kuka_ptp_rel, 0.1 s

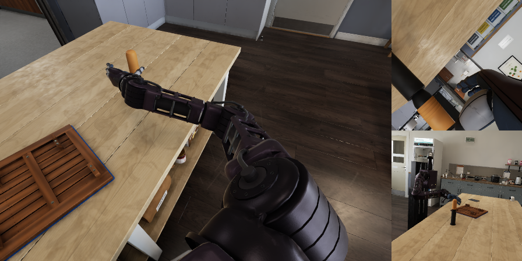R joints 39 47 -36 97 -7 -53 -30, 639 -356 936, 57 -81 -9, 80 58 -17, 81, tips 13 -11 103, 17 88 104, 3 90 105, -11 90 102, -24 88 86. Torso joints 582. Base. Head -51 50. Camera 99 -62 1299, 41 -50 -77, -77 -63 0

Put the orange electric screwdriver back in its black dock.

PTP_REL {A1 0.06, A2 -0.03, A3 -0.02, A4 0.09, A5 0.05, A6 -0.14, A7 -0.06}
